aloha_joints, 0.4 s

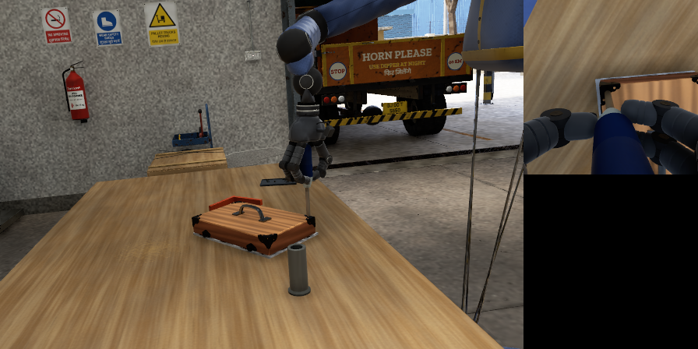R joints 73 12 -98 101 -80 -22 131, 621 109 917, 6 2 -100, 69 72 5, 19, tips 0 -22 157, 15 18 159, -15 22 159. Torso joints 905. Base. Camera 542 1303 1222, 16 -96 -23, -99 -15 -8
[1.276, 0.216, -1.711, 1.758, -1.398, -0.381, 2.292, 0.13, 0.000, -0.022, 0.157, 0.015, 0.018, 0.159, -0.015, 0.022, 0.159, 0.905, 0.000, 0.000, 0.000]

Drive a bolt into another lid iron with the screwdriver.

[1.320, 0.209, -1.777, 1.760, -1.338, -0.347, 2.300, 0.03, 0.000, -0.008, 0.150, 0.015, 0.009, 0.156, -0.015, 0.006, 0.152, 0.903, 0.000, 0.000, 0.000]
